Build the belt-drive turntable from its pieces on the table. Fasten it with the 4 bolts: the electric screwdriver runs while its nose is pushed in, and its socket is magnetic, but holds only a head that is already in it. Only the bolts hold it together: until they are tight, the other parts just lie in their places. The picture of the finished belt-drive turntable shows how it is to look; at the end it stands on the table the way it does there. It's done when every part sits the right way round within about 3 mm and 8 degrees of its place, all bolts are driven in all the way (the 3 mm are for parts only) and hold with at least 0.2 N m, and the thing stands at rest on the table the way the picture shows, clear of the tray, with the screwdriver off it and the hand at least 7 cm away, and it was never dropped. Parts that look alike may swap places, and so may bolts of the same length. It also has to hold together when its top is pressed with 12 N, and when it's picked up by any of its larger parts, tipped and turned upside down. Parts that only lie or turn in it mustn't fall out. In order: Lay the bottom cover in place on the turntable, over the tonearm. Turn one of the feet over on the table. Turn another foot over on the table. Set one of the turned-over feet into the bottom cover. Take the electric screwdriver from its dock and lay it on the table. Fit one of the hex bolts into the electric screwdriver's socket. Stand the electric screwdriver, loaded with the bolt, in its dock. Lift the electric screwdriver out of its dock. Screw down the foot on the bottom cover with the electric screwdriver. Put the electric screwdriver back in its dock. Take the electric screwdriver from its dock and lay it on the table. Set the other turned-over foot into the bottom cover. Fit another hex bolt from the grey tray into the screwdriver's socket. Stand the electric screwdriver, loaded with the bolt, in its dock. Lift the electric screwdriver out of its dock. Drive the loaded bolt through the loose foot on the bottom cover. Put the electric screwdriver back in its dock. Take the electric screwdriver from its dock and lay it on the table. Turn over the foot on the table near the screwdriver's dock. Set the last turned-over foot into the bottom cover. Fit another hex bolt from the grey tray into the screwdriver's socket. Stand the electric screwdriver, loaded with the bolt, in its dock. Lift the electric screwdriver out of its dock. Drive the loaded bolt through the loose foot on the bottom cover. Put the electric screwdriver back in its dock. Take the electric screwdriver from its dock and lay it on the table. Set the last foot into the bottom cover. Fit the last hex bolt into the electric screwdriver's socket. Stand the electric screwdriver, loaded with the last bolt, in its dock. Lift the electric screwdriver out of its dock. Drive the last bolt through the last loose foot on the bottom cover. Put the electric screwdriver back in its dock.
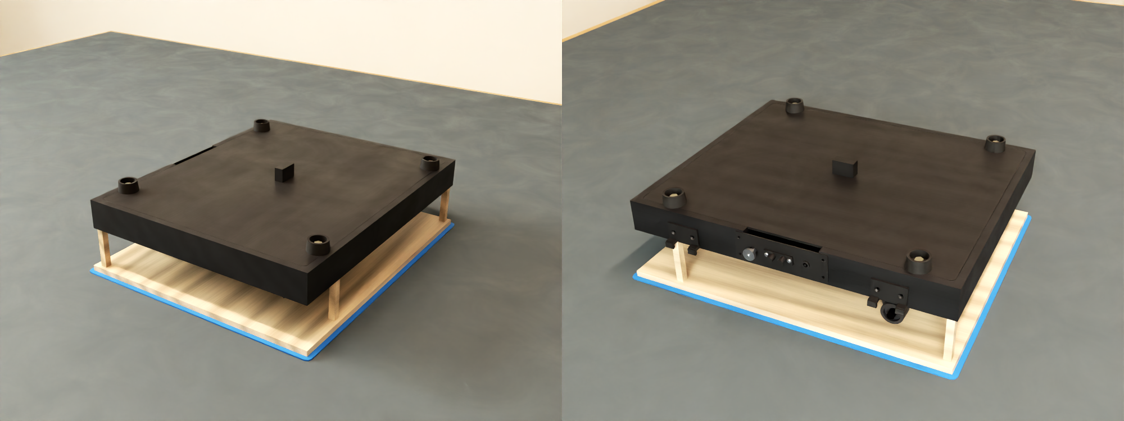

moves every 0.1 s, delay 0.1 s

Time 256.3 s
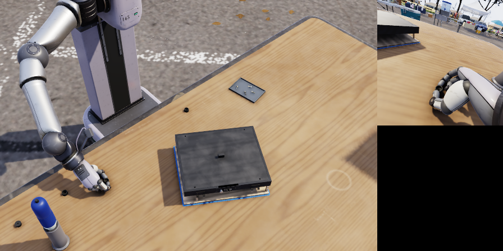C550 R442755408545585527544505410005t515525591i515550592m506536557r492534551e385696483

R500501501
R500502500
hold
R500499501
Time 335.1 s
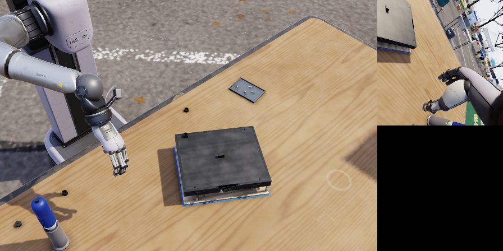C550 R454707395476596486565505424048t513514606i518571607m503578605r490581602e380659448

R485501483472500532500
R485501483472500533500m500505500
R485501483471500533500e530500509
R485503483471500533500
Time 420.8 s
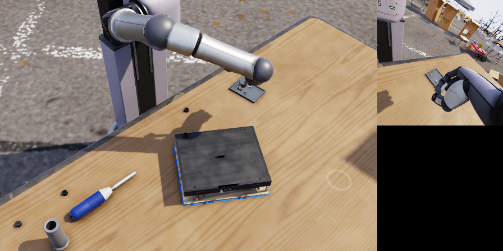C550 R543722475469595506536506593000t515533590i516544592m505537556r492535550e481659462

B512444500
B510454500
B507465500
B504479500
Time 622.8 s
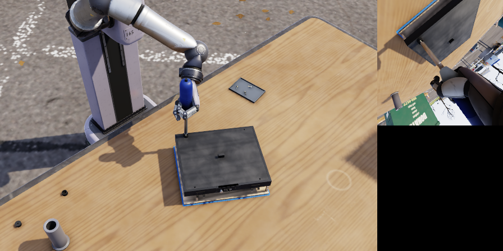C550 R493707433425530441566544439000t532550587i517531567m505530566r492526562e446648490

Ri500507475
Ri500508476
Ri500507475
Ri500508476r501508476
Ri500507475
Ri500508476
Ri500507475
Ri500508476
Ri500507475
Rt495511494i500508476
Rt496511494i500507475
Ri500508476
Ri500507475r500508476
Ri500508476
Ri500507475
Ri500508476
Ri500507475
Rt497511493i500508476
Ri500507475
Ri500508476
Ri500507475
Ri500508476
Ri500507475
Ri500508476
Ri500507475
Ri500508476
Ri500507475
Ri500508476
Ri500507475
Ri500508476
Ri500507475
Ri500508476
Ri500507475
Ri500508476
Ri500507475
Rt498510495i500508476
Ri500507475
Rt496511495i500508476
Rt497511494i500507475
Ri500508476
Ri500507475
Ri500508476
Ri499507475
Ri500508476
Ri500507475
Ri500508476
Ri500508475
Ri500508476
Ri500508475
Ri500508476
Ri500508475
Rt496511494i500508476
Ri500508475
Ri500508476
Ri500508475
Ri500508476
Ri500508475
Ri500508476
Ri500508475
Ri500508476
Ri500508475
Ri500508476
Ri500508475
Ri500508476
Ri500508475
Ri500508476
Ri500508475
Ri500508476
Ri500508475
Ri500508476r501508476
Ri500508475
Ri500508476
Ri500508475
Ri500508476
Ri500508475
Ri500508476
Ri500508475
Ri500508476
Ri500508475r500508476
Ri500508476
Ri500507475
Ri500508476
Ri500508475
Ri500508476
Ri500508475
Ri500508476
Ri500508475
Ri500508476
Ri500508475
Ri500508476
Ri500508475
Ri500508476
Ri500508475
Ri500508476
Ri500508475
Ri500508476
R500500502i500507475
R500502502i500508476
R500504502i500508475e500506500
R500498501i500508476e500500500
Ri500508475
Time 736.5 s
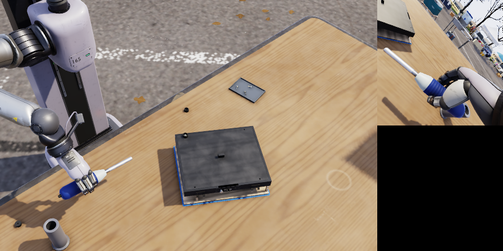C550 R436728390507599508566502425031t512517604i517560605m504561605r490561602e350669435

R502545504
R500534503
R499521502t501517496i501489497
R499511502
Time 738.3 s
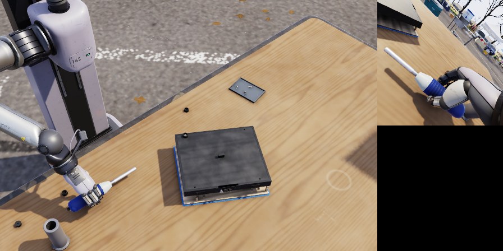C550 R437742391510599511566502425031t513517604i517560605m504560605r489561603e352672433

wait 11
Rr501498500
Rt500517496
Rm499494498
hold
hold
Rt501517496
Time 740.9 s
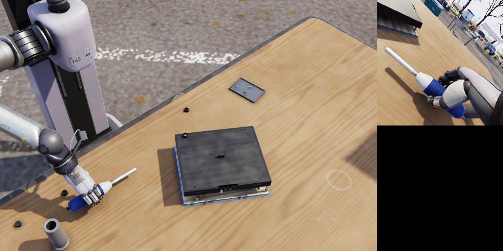C550 R437742391510599511566502425031t513517604i517560605m503560606r490561603e352672433

R499505500501499498500
R498511499502499497500
R497516498503499496500
R497517498503499495500t500517496
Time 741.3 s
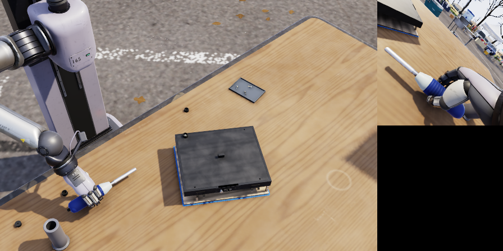C550 R436744391511599512566502425031t513517604i517560605m503560606r490561603e352674432

R497515499502499496500
R498511499502499497500
R499506500501499498500
Rt501517496
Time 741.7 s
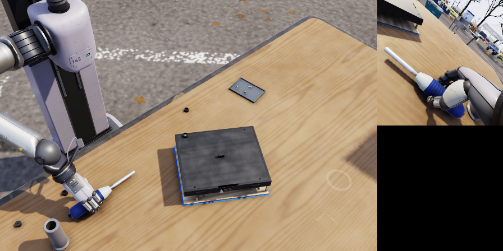C550 R436749390515598515567501426031t513517604i517560605m503560606r490561603e351677431

hold
hold
Ri501489497
hold
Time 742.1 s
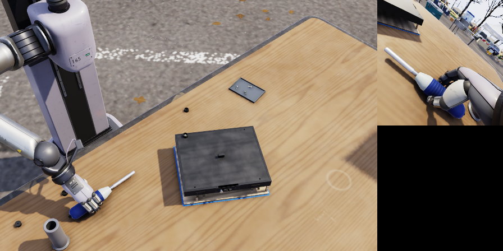C550 R436749390516597515567501426031t513517604i517560605m503560606r490561603e351677431

hold
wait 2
Rt501516497i499490498
R500501501t500508499i500495499m500498499r500499500
Rt500499500i501500500m500501500r500501500
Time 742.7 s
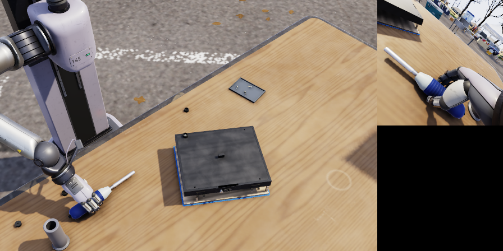C550 R436749390516598515567501426031t513516605i518560605m504560605r490561603e351677431

Rt500499500i500502500m500502500r500502500
Rt500498500i500503500m500503500r500503500
R501500501t500497500i500504500m500504500r500504500
Rt500493500i500507500m500508500r500508500
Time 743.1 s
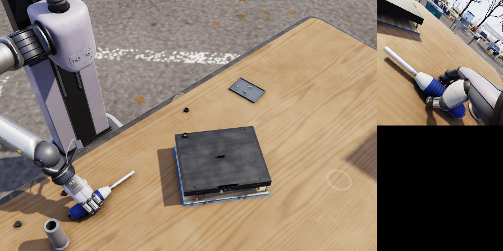C550 R435750390516597516567501426037t513513605i518563605m504563605r490564603e351677431

Rt500495500i500506500
hold
Rt499500500i499502500r500501499
hold
R500498501
R500495501
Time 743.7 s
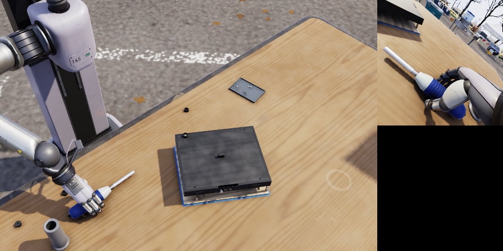C550 R436750390516597516567501426048t512509605i517569605m504570605r490570602e351677431

R500490502
R500485502
R500478502e492499504
R500470501
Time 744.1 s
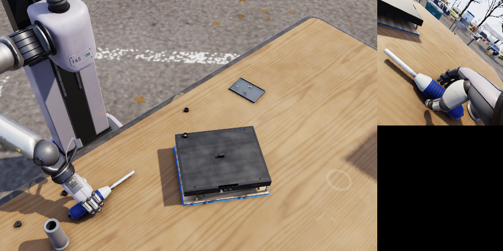C550 R435747390516598515567501426048t512509605i517569605m504570605r490570602e350676432

R500463501
R500457501
R500463501
R500475501
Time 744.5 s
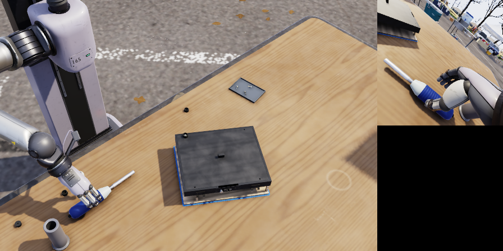C550 R435737390516597515567501426048t512509605i517569605m504570605r490570602e347675434

hold
hold
hold
R501499501
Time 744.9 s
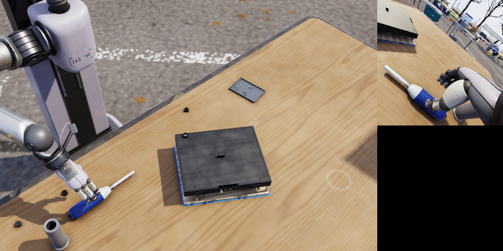C550 R435732390516598515567501426048t512509605i517569605m504570605r490570602e347674434

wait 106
Ri500501500
Rt500497500i499505501m500492497r500497500
Rt500490501i498512501m500480488r500485494
Rt500484499i496516499m501469469r501467477
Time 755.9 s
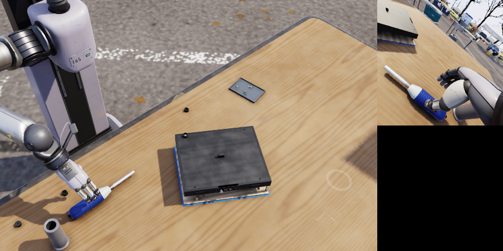C550 R435732390516598515567501426050t512505605i516576606m503560601r490564601e347674434

Rt500485498i496513497m502477464r502468463
Rt501490498m501488475r502482465
Ri499503499r501495479
Rm500499495r500501491
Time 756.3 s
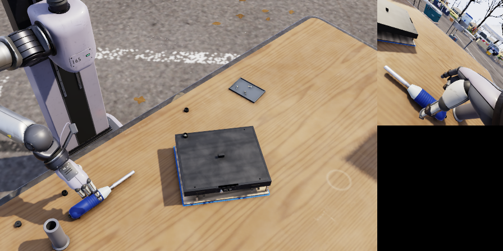C550 R435732390516598515567501426060t513490603i513589604m505536567r492533561e347674434

Rm500500496r500500495
Rr500500497
hold
hold
hold
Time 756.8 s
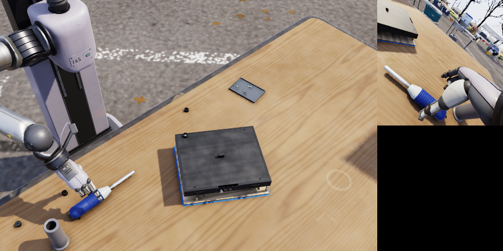C550 R435732390516598515567501426060t513489603i513589604m505536563r492533556e347674434

R500496501t500507501i500493501
R498491501500498500500t500510498i500489496
R494482502499496501500t500512494i500488493
R489473502499493501500t499512488i500488487
R484469503498489502500t500512488i501489490
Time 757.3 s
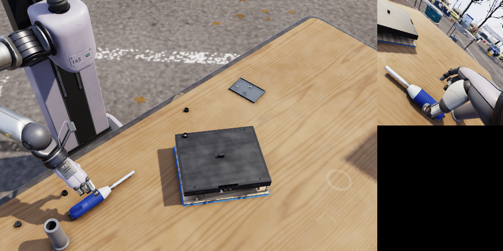C550 R434728390515598515570501428038t513504598i513573597m505536563r492533556e345674435

R480472503497484503500t501512492i501490494
R478479503497479504500t501511497i501491499
R477487503496477504500t500506499i500495500
R476494503497476504500i500497500
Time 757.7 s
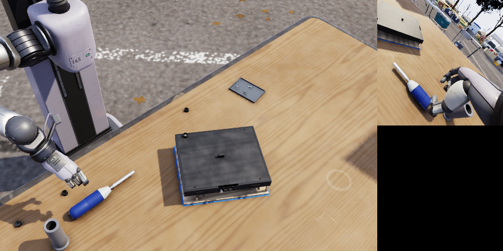C550 R427721391509599515581501442019t514517591i514561592m505536563r492533556e340676437

R476497504496475504500
R476502504496475504500i500499500
R476507504496475504500t500499500i500498500
R476519504497477504500t500506498i501492497m500500498r500500498
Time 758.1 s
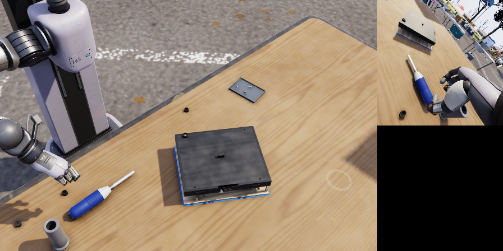C550 R420721392501599512594503465018t513517590i514560592m505536563r492533556e337680437

R478534503497481504500t501513496i502487494m500500497r500500497
R481546503498486503500t501501500i500502500m500501500r500501500
R484549503499491502500i499507503m500500502r500500501
R487544503499494501500m500500502
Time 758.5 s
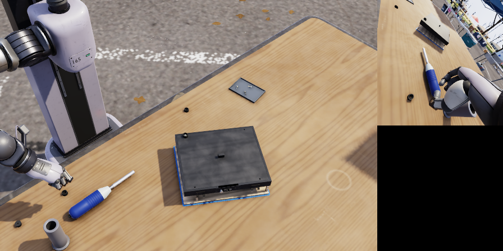C550 R413733392496599510598505482012t514522589i515557590m505537562r492534555e335685438

R491534502499496501500r500500501
R494523502
R497512501
hold
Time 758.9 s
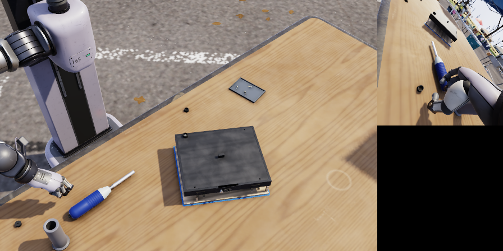C550 R411742393495600509599506485016t514520590i514560592m505536562r492534556e333688438

hold
hold
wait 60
R501502502
R502506505
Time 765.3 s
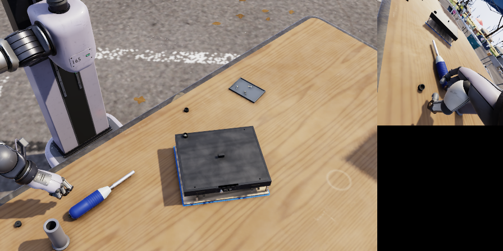C550 R411742392495600509599506485016t514520590i514560592m505536562r492534556e333688438

R503513509
R504518513
R504522514
R504524513
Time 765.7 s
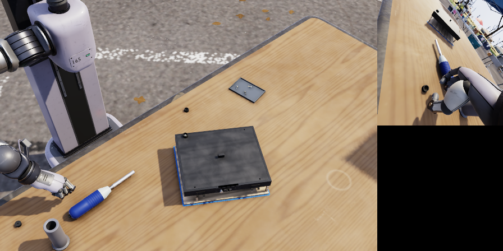C550 R412747395495600509599506485016t514520590i514560592m505536562r492534556e333689438

R503522510
R502520506
R501515503
R501512502
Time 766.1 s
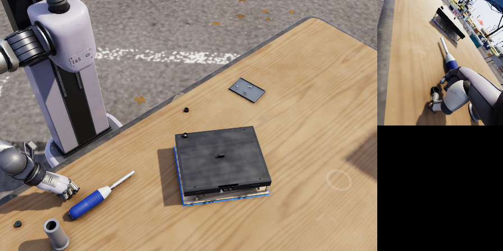C550 R412754398495600509599506485016t514520590i514560592m505536562r492534556e333690438

R501508501
hold
hold
hold
